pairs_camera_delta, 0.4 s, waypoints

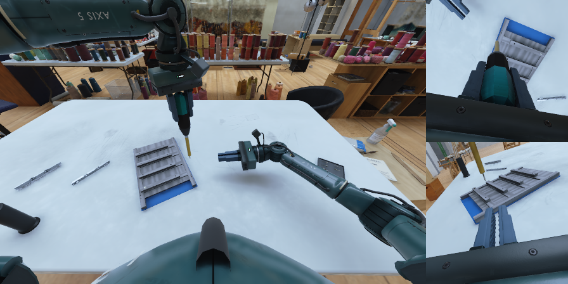R 32 58 545, -99 10 9, 0 -63 78, 7. L -85 -78 397, 0 74 67, -82 38 -42, 33. Base. Head 0 42. Camera 490, 0 -74 -67

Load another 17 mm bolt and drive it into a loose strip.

R: position x=+97 y=+3 z=+1 rotation rx=-6.5 ry=+12.5 rz=-11.4 grip=+1 | L: position x=-60 y=+48 z=+8 rotation rx=-0.2 ry=-0.1 rz=+0.0 grip=-33
